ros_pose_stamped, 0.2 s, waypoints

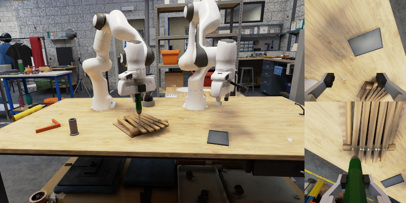R 528 20 192, 1 1 -100, -65 76 0, 29. L 520 440 180, -1 0 -100, 82 -57 0, 80. Camera 1460 198 436, -96 -11 -26, -10 99 -4
right_pose: {position: {x: 0.5275, y: 0.0201, z: 0.1916}, orientation: {x: -0.344, y: 0.939, z: 0.002, w: 0.006}}
right_gripper: {position: 0.0287}
left_pose: {position: {x: 0.5204, y: 0.4395, z: 0.1800}, orientation: {x: -0.887, y: -0.463, z: 0.004, w: 0.001}}
left_gripper: {position: 0.0800}

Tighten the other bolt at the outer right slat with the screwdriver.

right_pose: {position: {x: 0.5276, y: 0.0200, z: 0.1866}, orientation: {x: -0.344, y: 0.939, z: 0.003, w: 0.006}}
right_gripper: {position: 0.0000}
